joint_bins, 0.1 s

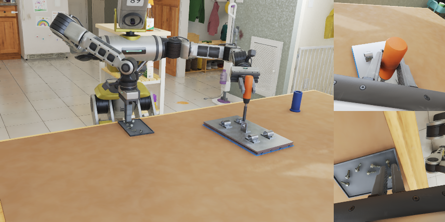R joints 121 23 -130 100 -63 62 147, 442 -111 784, 0 0 -100, -100 -5 0, 10. L joints 80 71 -74 99 74 -31 15, 606 320 921, 86 -31 -40, -34 -94 0, 30. Torso joints 235. Base. Camera 1709 -435 1285, -88 34 -34, 34 94 4

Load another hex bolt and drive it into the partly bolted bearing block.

127 128 127 128 127 127 129 23 127 127 128 128 126 129 129 46 128 128 128 128
